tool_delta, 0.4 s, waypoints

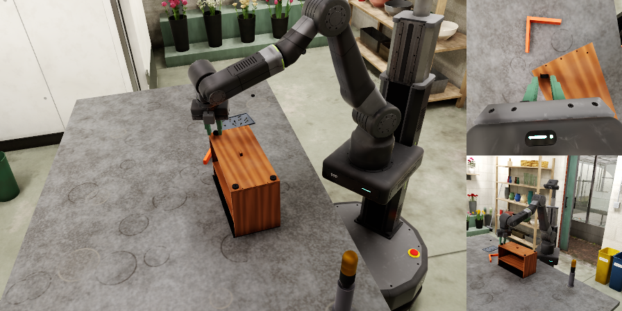R -113 662 1053, 2 97 26, 99 1 -10, 24. Base. Camera 867, -5 59 81, 100 8 0

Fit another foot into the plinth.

R497502506 B500500500
